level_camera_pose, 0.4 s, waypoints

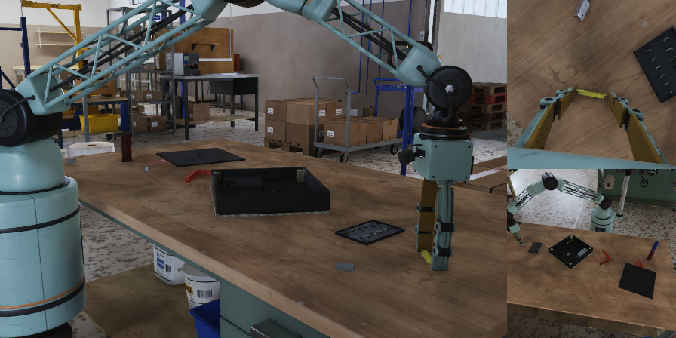R 375 397 991, -1 100 0, 3 0 100, 87. Base. Camera 419, 0 22 98, 100 0 0
R594599498499600500503500600087 B500500500

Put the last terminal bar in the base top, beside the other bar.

R594600498500600500503500600078
